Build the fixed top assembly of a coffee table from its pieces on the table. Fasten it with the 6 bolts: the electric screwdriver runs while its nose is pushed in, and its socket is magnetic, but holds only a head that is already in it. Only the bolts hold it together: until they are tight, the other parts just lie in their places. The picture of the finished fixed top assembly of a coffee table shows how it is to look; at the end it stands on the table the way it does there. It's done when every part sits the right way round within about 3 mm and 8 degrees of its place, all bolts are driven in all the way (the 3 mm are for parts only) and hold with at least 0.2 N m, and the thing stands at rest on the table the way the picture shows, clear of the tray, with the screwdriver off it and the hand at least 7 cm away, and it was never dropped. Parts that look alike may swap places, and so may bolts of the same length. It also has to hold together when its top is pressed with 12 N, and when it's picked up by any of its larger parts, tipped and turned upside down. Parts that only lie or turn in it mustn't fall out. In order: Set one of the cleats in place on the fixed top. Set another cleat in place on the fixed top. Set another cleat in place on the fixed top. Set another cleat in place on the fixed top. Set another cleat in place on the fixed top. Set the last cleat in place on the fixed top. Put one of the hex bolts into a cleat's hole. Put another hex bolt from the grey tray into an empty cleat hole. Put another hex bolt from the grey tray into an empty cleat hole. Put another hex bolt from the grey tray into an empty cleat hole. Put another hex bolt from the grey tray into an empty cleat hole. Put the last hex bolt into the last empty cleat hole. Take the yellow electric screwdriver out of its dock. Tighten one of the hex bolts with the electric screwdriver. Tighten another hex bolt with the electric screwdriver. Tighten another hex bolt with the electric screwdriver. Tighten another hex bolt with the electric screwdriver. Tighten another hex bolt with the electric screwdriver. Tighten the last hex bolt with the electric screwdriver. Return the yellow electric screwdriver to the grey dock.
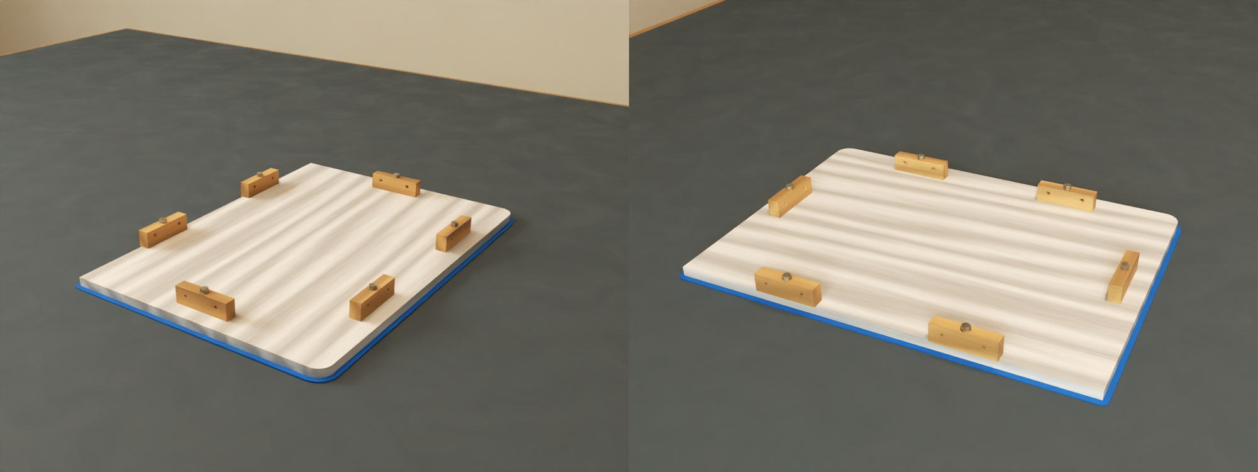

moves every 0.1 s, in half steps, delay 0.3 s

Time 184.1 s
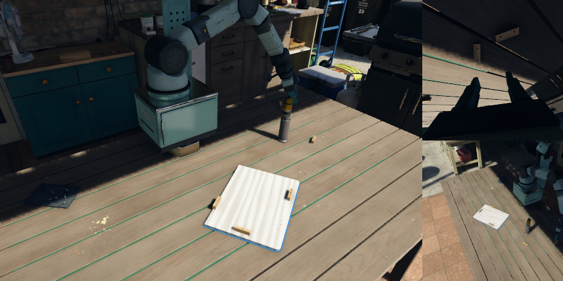C534 R599660588544590498522492597057e524549561

R471526533494492501500
R487522515
R495518506
hold
R500502500
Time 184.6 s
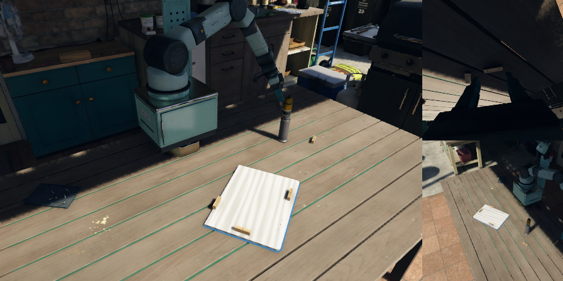C534 R589667600545589494514500599057e517555571

hold
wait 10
R500506500
R499512502
R499516502
R499518502
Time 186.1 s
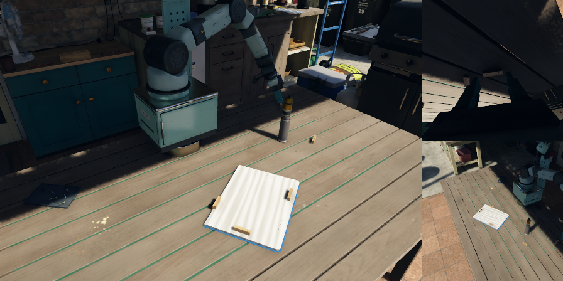C534 R589668600545589494514500599057e518556571

R500516500
R500512500
R500510500
R502506501
hold
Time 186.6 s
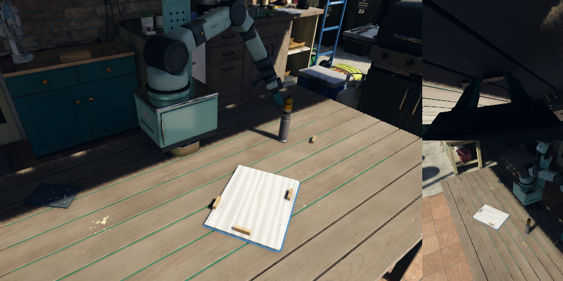C534 R589672600544589494514500599057e518559572

hold
R500500500500500500460
R500500500500500500460
R500500500500500500460
R500500500500500500490
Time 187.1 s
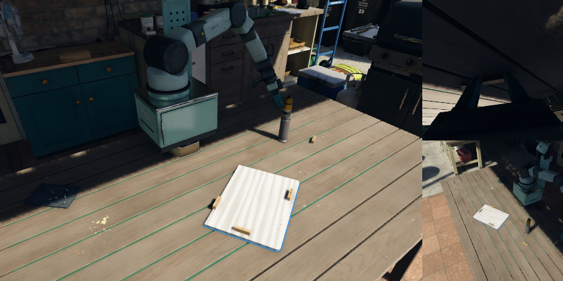C534 R589673600545589494514500599057e518560572

R500500500500500500490
R500500500500500500490
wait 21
R500494500
R501486498
R505476491502500501500
R512466479502500504500
R525462461504502508500
